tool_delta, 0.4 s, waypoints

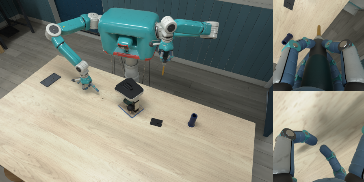R -394 1030 982, 0 100 0, 45 0 89, 11, tips 0 -12 111, 96 0 108, 0 12 111, -95 0 110. L 160 671 875, 1 100 0, -80 1 60, 22, tips 0 17 123, 16 0 123, 0 -19 122, -19 0 122. Base. Camera 1079, -1 74 67, 100 1 0

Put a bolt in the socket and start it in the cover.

R403498500500499445499t500500500i500500500m500500500r498500498 L500500499500500500485t502479487i466497475m506533476r527496483 B500500500
